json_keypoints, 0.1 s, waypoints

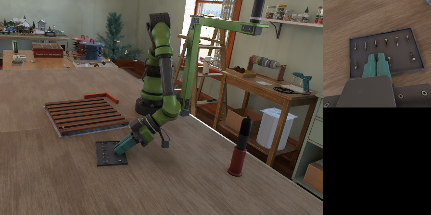R 295 328 21, 74 -18 -65, -23 -97 0, 6. Camera 584 1042 476, -49 -80 -36, -87 48 11
{"arm": {"points": [206.9, 349.6, 99.7, 298.3, 341.0, 21.4, 292.3, 315.6, 21.5]}}

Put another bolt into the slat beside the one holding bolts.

{"arm": {"points": [207.8, 348.7, 100.9, 297.6, 337.5, 21.5, 293.1, 317.9, 21.8]}}
